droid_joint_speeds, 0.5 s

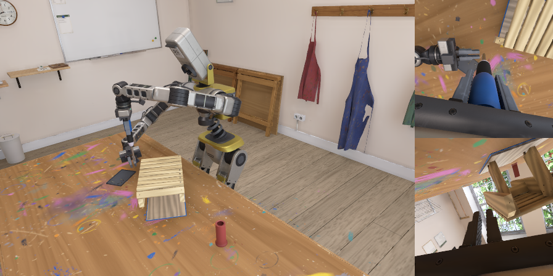R joints 26 46 -48 92 -42 37 -86, 467 -86 108, 32 94 -15, -93 34 13, 10. L joints 112 -2 -98 63 -67 92 32, 469 -56 310, 0 0 -100, 53 85 0, 36. Torso joints 396. Base. Camera 992 1244 868, -55 -72 -42, -77 63 -6

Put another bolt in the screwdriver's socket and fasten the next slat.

[1.05, 0.25, -1.01, 0.06, -0.57, -0.11, 2.23, 0.91, 0.29, 0.35, 0.17, 0.25, 0.17, 0.30, 0.01, 0.76, 0.000, 0.000, 0.000, 0.000]
